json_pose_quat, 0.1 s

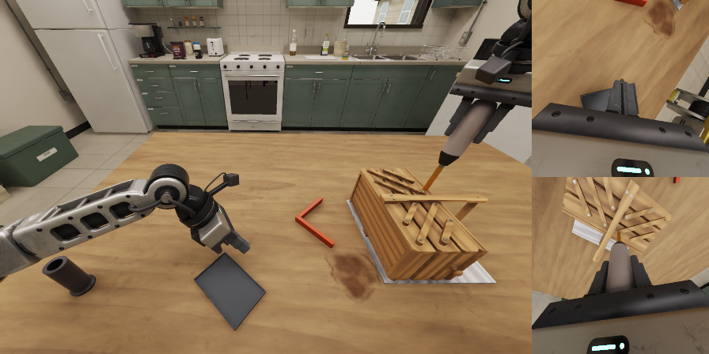R 494 -394 314, 10 -9 -99, 71 71 0, 35. L 364 59 97, 1 -53 -85, -86 -44 26, 2. Base. Camera 125 2 486, 78 2 -62, 2 -100 0
{"right": {"position": [0.494, -0.394, 0.314], "rotation": [0.062, 0.382, 0.922, -0.024], "gripper": 0.035}, "left": {"position": [0.364, 0.059, 0.097], "rotation": [0.236, 0.837, -0.475, 0.138], "gripper": 0.002}, "base": [0.000, 0.000, 0.000]}

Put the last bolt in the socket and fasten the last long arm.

{"right": {"position": [0.495, -0.394, 0.309], "rotation": [0.060, 0.382, 0.922, -0.024], "gripper": 0.026}, "left": {"position": [0.380, 0.016, 0.127], "rotation": [0.326, 0.763, -0.511, 0.227], "gripper": 0.000}}
